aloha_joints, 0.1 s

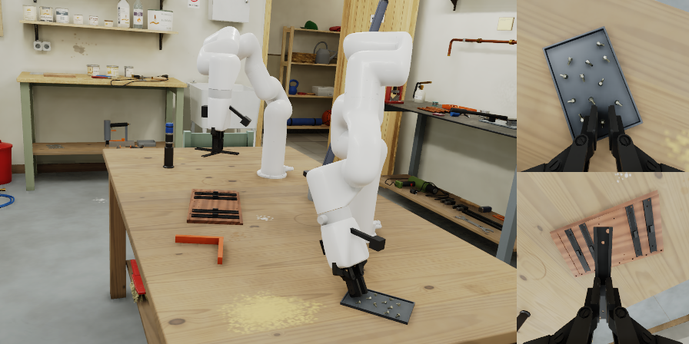R joints 144 -32 -88 114 -34 71 -76, 408 -5 218, -1 -1 -100, 59 81 -1, 7. L joints -14 7 -37 151 -71 23 128, 266 653 32, -19 47 -86, 93 37 0, 13. Camera 873 1490 560, -37 -89 -27, -93 36 7
[-0.244, 0.128, -0.649, 2.636, -1.240, 0.403, 2.236, 0.15, 2.508, -0.564, -1.536, 1.989, -0.595, 1.246, -1.318, 0.08]

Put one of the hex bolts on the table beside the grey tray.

[-0.244, 0.133, -0.649, 2.634, -1.242, 0.401, 2.238, 0.15, 2.589, -0.618, -1.645, 2.060, -0.691, 1.133, -1.383, 0.00]
